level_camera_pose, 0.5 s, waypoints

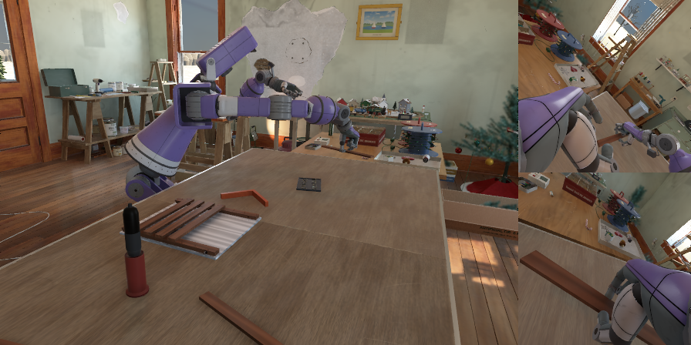R 406 383 1590, 0 100 0, 75 0 66, 11, tips 17 28 107, 17 64 108, 7 45 63, -10 43 56. L 178 145 1818, 27 34 -90, -91 -22 -36, 23, tips 17 -21 106, 17 -73 107, 6 -44 74, -10 -40 66. Base. Camera 1237, 1 29 96, 100 -2 0
R601596647500600500575500566011t500500500i500500500m500500500r500500500 L545536705527534410409478464023t500500500i500500500m500500500r500500500 B500500500

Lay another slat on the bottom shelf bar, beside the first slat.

R601596647500600500575500566000t500504497i501494497 Lr500500499 B486482467
